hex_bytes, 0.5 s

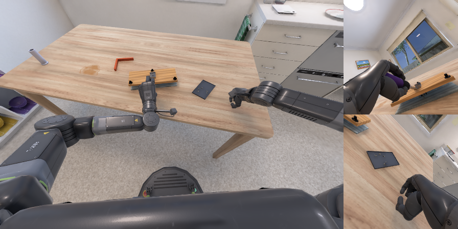R 324 500 384, -1 100 0, 7 0 100, 1, tips 17 36 106, 18 59 108, 7 44 74, -10 40 66, -21 39 60. L -99 428 452, -7 49 87, 13 87 -48, 20, tips 16 -25 124, 23 -58 124, 6 -64 125, -11 -42 56, -22 -42 51. Base. Head -3 53. Camera 557, 0 85 53, 100 0 0

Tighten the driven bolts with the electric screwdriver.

800800800800800800FDE8008008008008008008008008008008008008008008008047BC88B800800800F0B7F28017FE8057F4808800800800800800800800800800800800800800800
